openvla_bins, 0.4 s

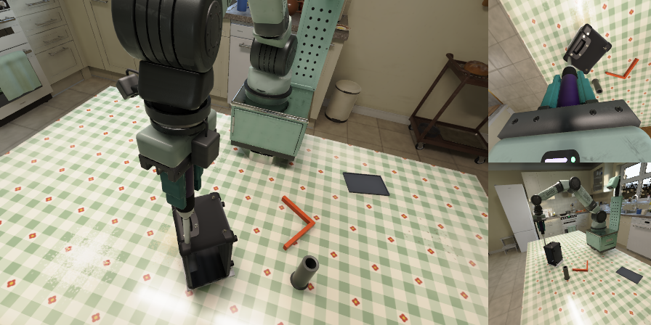R -89 41 361, -12 73 67, 41 -58 70, 30. Camera 651, 9 -71 -70

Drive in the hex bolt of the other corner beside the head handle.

129 128 130 128 128 128 0
